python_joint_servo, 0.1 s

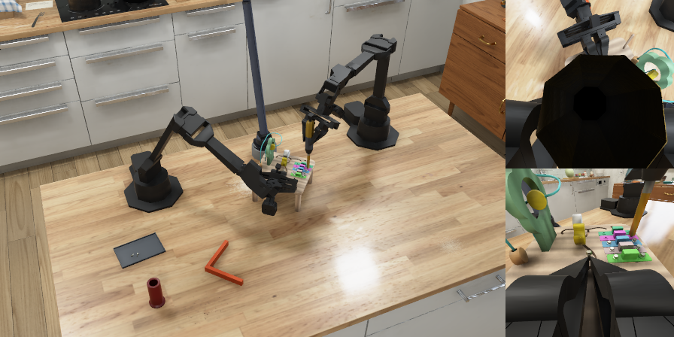R joints 41 31 92 67 83 56, 267 -42 108, -68 62 -39, 67 74 1, 2. L joints 61 2 92 6 57 -11, 268 53 229, 16 -46 -87, -94 -34 1, 28. Camera 1589 -671 1310, -73 28 -63, 37 93 -1
right.servo_j([0.718, 0.550, 1.601, 1.174, 1.442, 0.982])
right.gripper.move(0.002)
left.servo_j([1.069, 0.028, 1.608, 0.102, 1.003, -0.189])
left.gripper.move(0.028)

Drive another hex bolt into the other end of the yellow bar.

right.gripper.move(0.000)
left.servo_j([1.069, 0.054, 1.561, 0.100, 1.050, -0.186])
left.gripper.move(0.023)
